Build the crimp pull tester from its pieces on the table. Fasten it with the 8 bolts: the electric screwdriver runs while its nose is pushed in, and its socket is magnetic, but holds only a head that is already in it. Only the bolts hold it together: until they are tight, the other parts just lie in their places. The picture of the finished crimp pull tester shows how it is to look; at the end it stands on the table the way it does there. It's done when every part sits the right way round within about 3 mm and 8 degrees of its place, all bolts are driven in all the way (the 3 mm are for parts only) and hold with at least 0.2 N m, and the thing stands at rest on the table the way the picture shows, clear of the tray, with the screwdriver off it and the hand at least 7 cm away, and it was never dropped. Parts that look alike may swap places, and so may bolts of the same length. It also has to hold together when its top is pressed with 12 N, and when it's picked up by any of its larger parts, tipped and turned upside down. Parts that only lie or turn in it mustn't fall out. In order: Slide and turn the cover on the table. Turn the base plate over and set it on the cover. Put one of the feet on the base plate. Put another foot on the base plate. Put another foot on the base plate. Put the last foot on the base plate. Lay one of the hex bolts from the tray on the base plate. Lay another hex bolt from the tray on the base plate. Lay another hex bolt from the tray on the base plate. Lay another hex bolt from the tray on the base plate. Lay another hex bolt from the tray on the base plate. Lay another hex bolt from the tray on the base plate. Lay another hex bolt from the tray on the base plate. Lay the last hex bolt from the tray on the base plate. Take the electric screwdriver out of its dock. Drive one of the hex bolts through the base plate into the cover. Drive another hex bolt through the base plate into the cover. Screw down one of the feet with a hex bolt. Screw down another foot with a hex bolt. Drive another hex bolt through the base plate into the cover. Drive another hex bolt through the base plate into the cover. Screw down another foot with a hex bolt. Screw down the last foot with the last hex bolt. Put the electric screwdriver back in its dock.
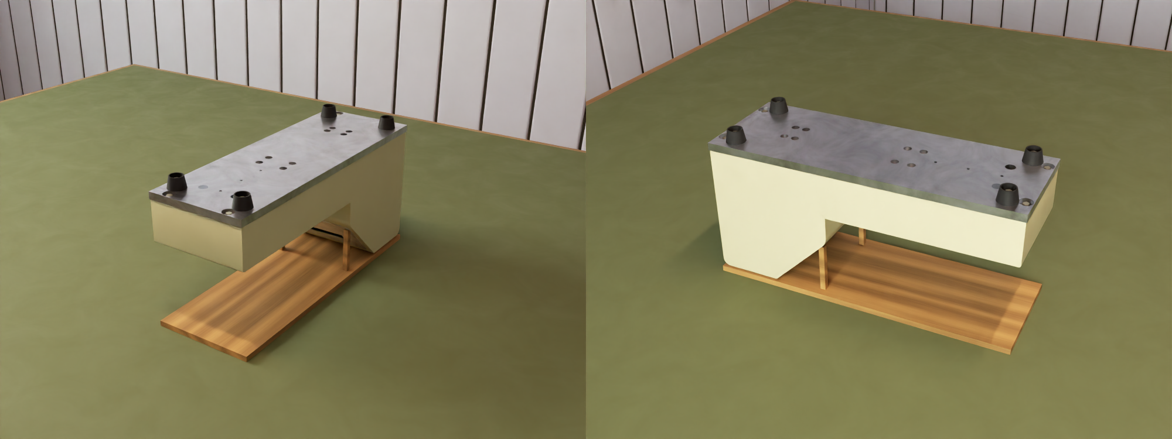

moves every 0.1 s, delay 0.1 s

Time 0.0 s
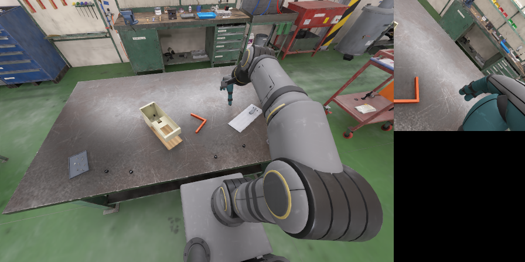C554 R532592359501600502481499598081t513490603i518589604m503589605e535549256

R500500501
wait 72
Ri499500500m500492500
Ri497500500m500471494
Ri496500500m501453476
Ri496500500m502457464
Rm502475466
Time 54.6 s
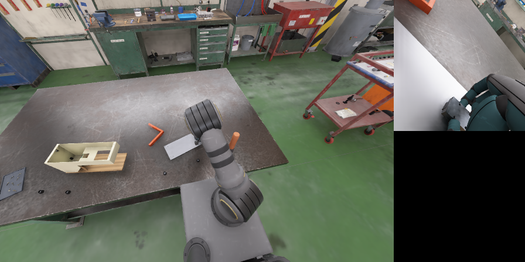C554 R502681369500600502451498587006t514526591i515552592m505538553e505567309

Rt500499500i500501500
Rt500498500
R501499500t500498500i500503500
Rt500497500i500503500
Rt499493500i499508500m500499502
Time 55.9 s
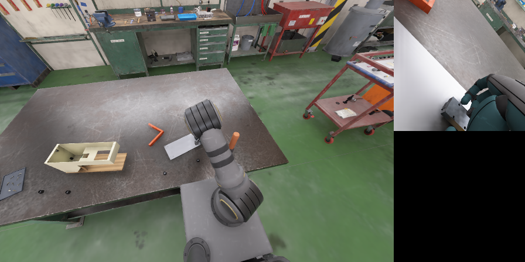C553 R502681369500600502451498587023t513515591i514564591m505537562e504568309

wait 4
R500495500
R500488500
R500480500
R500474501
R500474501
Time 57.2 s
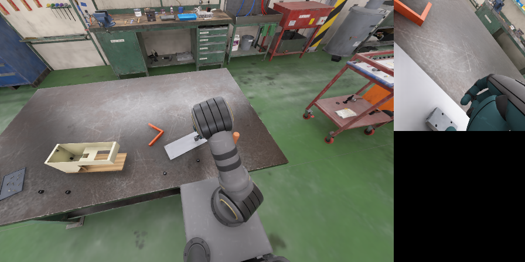C553 R502671369500600502451498587023t514515591i514563591m505537562e510560303

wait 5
R501499500
hold
hold
hold
hold
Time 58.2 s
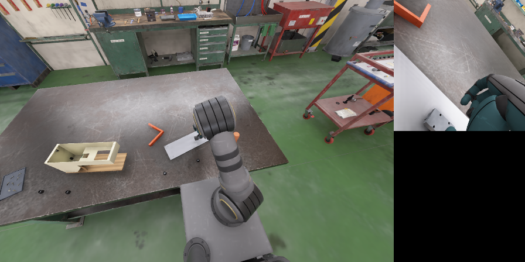C553 R502670369500600502451499587023t514515591i514563591m505537562e510559303

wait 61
B500503500
B500512500
B500525500
R498500500 B500539500
B500550500
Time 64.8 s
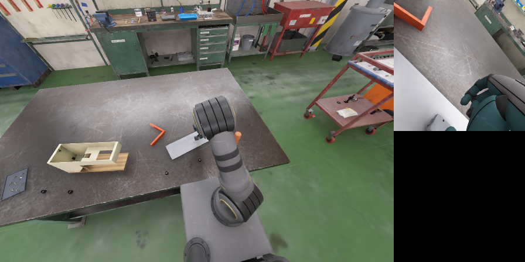C553 R499669369500600502451498587023t514515591i514563591m505537562e505559302

B500559500
B500564500
B500566500
B500565500
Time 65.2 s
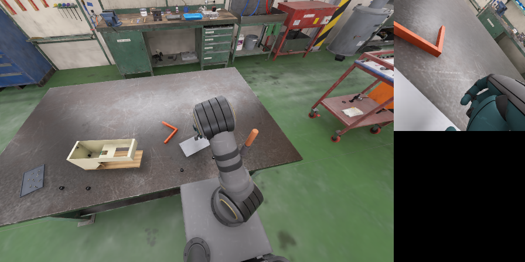C554 R498672370500600502451499587023t514515591i514563591m505537562e506561304

B499562499
B499555499
B500545500
B500532500
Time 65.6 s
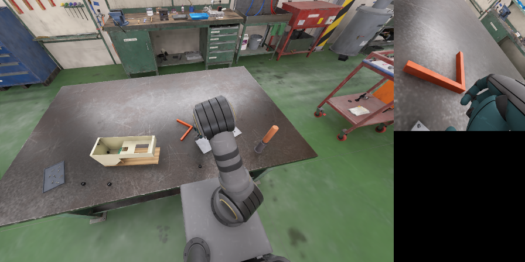C553 R498666370500600502451499587023t514515591i514563591m505537562e504556304

B500519500
hold
hold
hold
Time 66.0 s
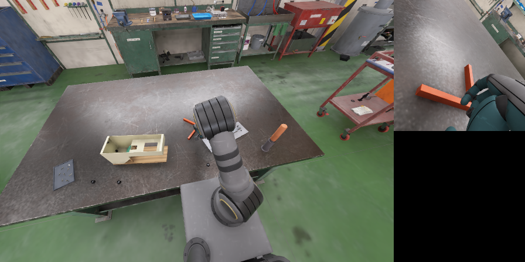C554 R503670369500600502451499587023t514515591i514563591m505537562e512560303

hold
hold
hold
hold
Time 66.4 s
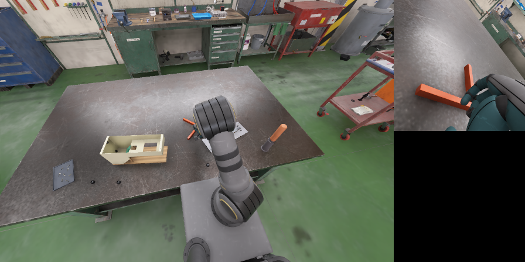C554 R503671369500600502451499587023t514515591i514563591m505537562e512560303

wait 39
R500499501500501501500
R499499503499502502500
R498498505498503505500
R496498508497505507500e499503504
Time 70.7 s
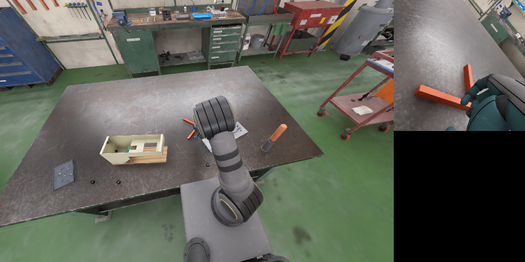C554 R502670369499600501452498587023t514515591i514563591m505537562e512560303

R495497510497506509500
R493496512495508511500e497506506
R493495513494510513500
R493494514492511515500e498507509
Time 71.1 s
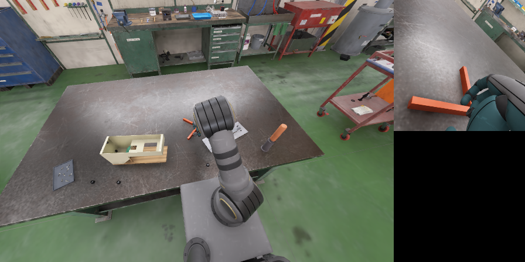C554 R500669372489599497458498591023t514515591i514563591m505537562e512561304

R493494514490513516500
R493494515487514517500e499509511
R494495514484515517500
R496495513481517517500
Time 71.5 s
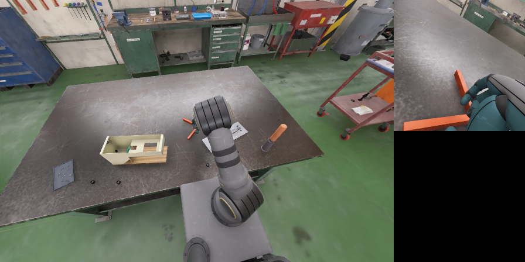C554 R497668376470595489472503596023t514515591i514563591m505537562e512564307

R498496512478518517500
R500497511475520516500
R503498510472522514500
R507500508469524511500
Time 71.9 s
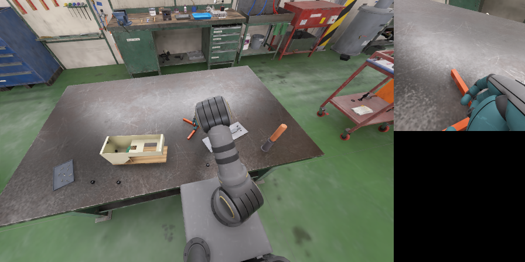C554 R495666379450583474489524597023t513515591i514563591m505537562e512567312

R512502507467526508500
R517504505465528505500e504517516
R521506505464531501500
R526508503464533497500e508516515
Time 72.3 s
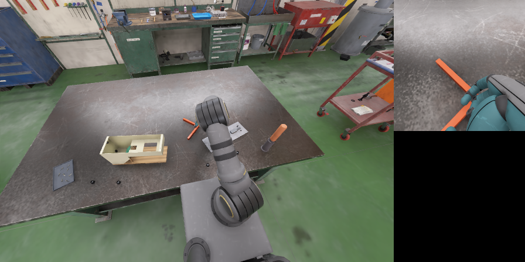C554 R499666381432563462515562577023t513515591i514563591m505537562e513574318

R531510503464535492500e508517515
R535511501465537488500e510517514
R540511501466538484500e509518514
R543511500468540480500e509518513
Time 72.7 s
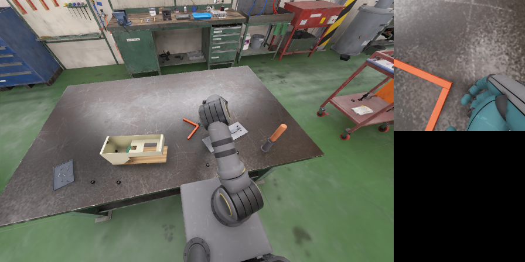C554 R507669382425557466543581541023t513515591i514563591m505537562e515578322

R546510499471540476500e509518512
R549509498474541473500e509517511
R551507498477540471500e509517510
R551505497481539469500e509516510
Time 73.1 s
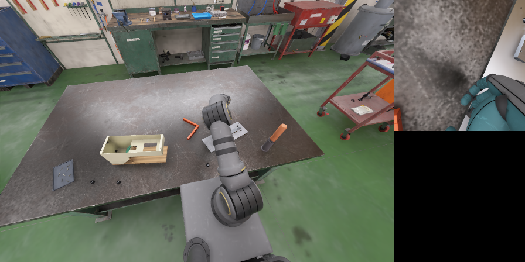C554 R522672382429568479570570489023t513515591i514563591m505537562e518584326

R551503497484537468500e509516509
R549500496488535467500e509515507
R547497496490533468500
R544495496493530469500e507513506
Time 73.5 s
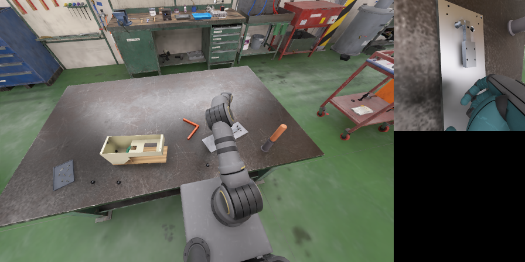C554 R539674382451587491576537447023t513515591i514563591m505537562e521589329

R540493497495527471500
R536493497497523473500e508509505
R530493497498520476500
R525492497499516480500
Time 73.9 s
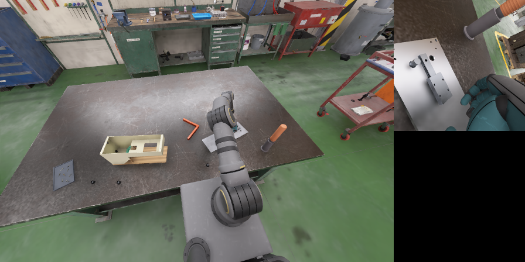C554 R553673381480598496564510424023t513515591i514563591m505537562e523594331

R520493498500513484500e504506502
R515495498500510488500
R509497499500506492500
R505498499
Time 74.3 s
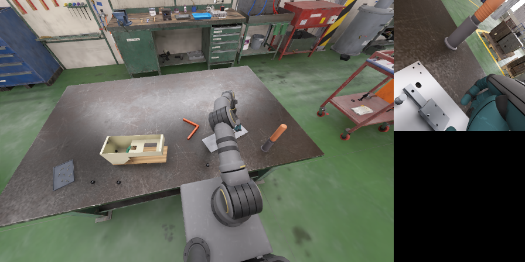C554 R560671381497600498553500415023t513515591i514563591m505537562e525596331

R502499500500501498500
hold
hold
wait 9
R500505500
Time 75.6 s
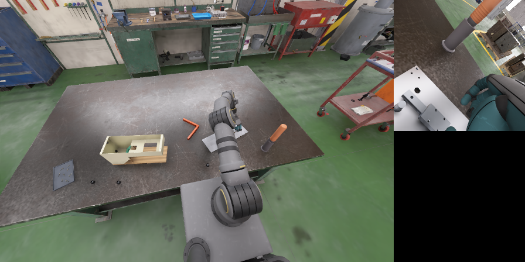C554 R561671381500600498552498415023t513515591i514563591m505537562e525596331

R500513500
R500520500
R501524500
R502522501
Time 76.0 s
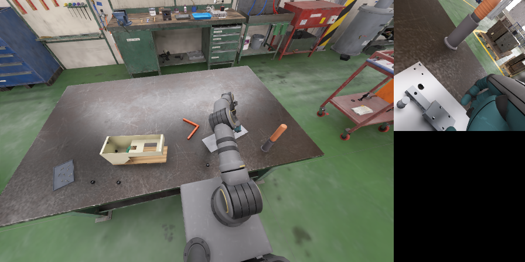C554 R560675381500600497552498415023t513515591i514563591m505537562e525598332

R502519500
R501513500
R500507500
hold
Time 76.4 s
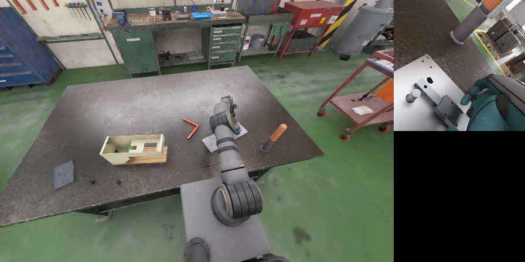C554 R561681381500600497552498414023t513515591i514563591m505537562e526603333

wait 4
R500501500
R500502500
R500503500
R500503500
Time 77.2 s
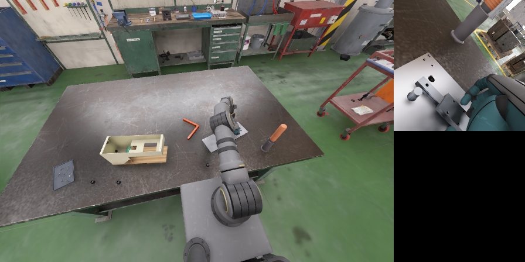C554 R561682381500600498552498415023t513515591i514563591m505537562e526603333

hold
R500502500
R500502500
R500503501
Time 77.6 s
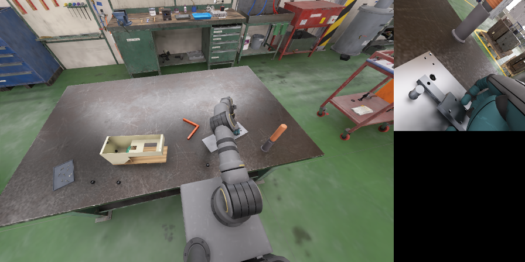C554 R561683381500600498552498415023t513515591i514563591m505537562e526604333

R500503501
R500500500
hold
Ri500501501
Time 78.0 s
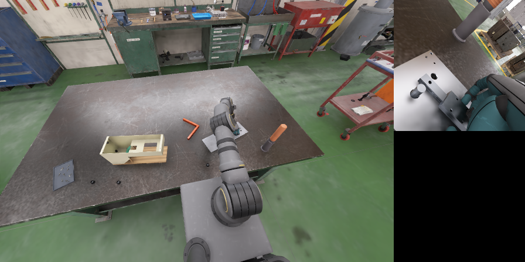C554 R561683381500600498552498415023t513515590i514563591m505537562e527605333

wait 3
Ri500500501
R501500500t500505500i500495501
Ri500495500
Ri500495500
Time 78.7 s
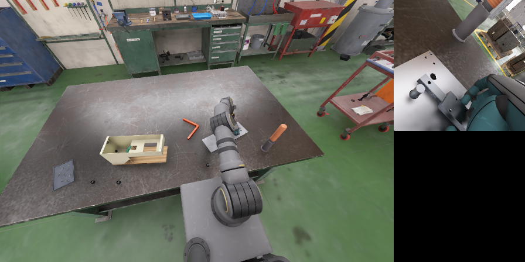C554 R561683381500600497552498415020t513517591i514562592m505537562e527604333

Rt501503500
Rt500501500i500499500
Rt501502499i501496499m500500499
Rt501507497i502490496m500500497
R500501500t501511496i502487495
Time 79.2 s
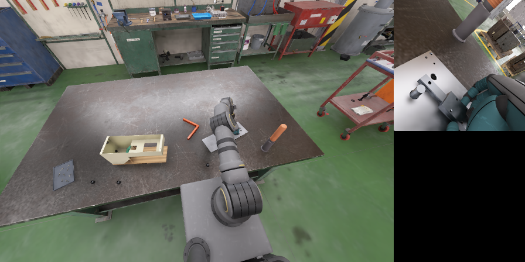C554 R561683381500600497552498415013t514521590i514557591m505537562e527604333

Rm500500497
Rt501512496i502487494m500500497
R500501501
R500502501t501514494i503485493m500500497
hold
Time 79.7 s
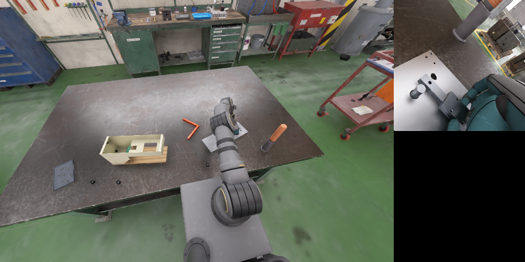C554 R561683381500600498552498415009t514524590i515555590m505537557e527605333

R500502500m500500498
Rm500500498
Rm500500498
hold
Rm500501498
hold
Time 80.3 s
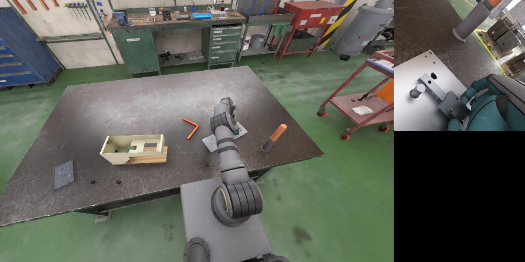C554 R561683381500600498552498414009t514524590i516555591m505537553e527605333

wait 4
Rt502513495
R501500501
R501497501
R501495501t501513494
R500493500501500500500
R498489497505500500500t501513494i501486493
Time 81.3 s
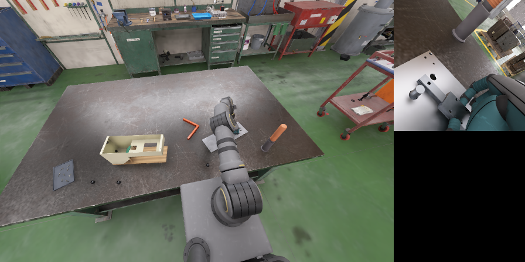C554 R561683381500600498552498414006t515526589i517551590m505538552e527604333

R495484493510499500500i501486493
R487484485512499501500t501514494
R478485478511497502500
R470489485507493502500t501515491
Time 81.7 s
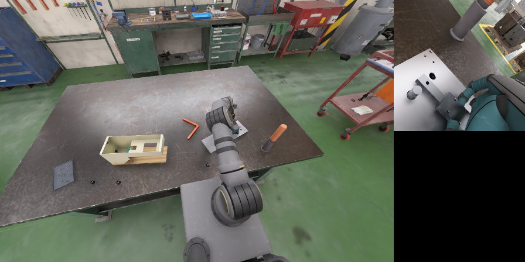C554 R558679379499600507552507415006t516526591i518550591m505538552e522595331

R465492498504486502500
R465496512502482502500
R467498519503480504500
R478498515506484508500
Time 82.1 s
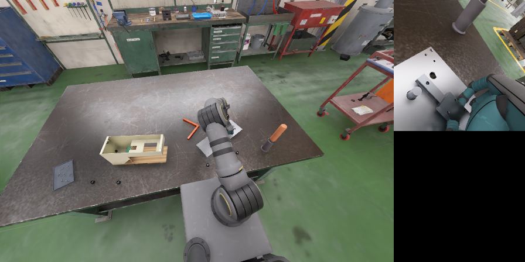C554 R548677378495599512564512424006t516526591i518550591m505538552e514586326

R489497508510490513500
R501495500513495516500i500487493
R506493496515498518500
R507492494516499518500
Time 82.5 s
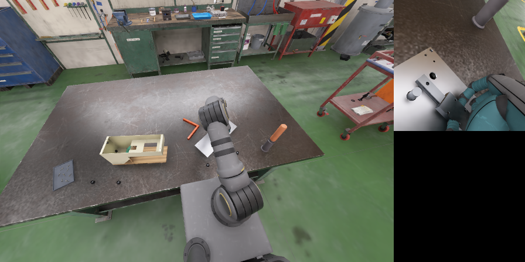C554 R543677381477595523569532435006t515526591i517550590m505538552e517579323

R507491493516500518500
R508491493516500518500
R508492492516500517500
R509492492517500517500
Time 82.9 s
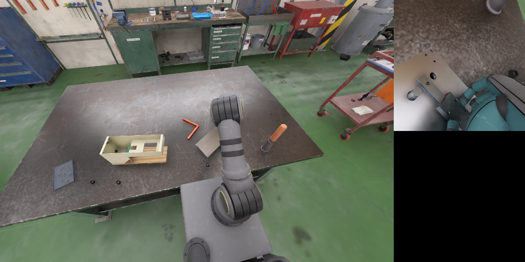C554 R544674380461585536561553442006t515526591i517550590m505538552e523572319

R509493491517499517500i501487494
R509493491517500517500
R509495491516500517500
R509496491516500517500t502515490e549493484
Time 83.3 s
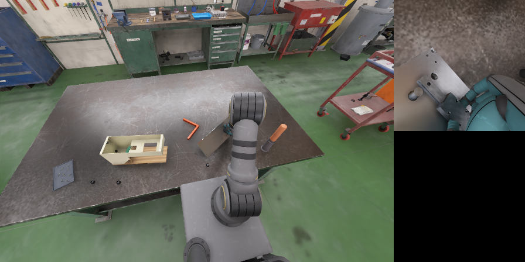C554 R547672377445565552548576456006t515526591i515550591m505538552e538564313

R509497491516499518500
R509497491517499518500
R509497492517500518500
R509498493517500518500
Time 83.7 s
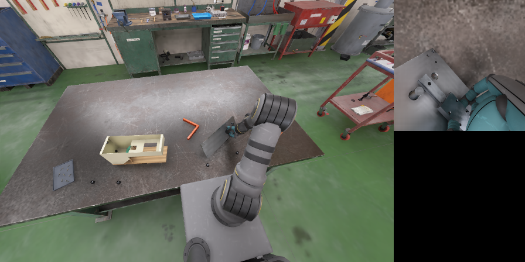C554 R549671375434543561532590471006t515526591i515551591m505538552e554564309

R509499493517500518500
R509501493517500518500
R509501493517500518500
R508501494515500516500
